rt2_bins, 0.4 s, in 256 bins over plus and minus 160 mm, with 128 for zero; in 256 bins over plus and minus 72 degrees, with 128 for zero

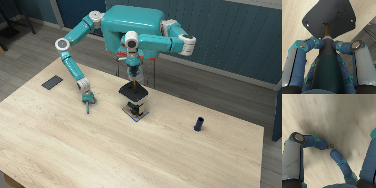R 473 -207 -1, 0 0 -100, -30 95 0, 12, tips 0 -13 111, 96 0 109, 0 13 111, -94 0 110. L 439 144 367, -4 0 -100, -34 -94 1, 22, tips 0 17 122, 20 0 123, 0 -18 122, -16 0 123. Base. Camera 1212 430 1079, -64 -21 -74, -29 96 -1

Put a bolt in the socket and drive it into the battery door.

0 128 128 126 128 128 128 225 128 128 128 128 128 128 128 129 129 128 128 128 128 128 128 128 128 128 239 128 128 128 128 128 128 128 128 128 128 128 128 128 128 128
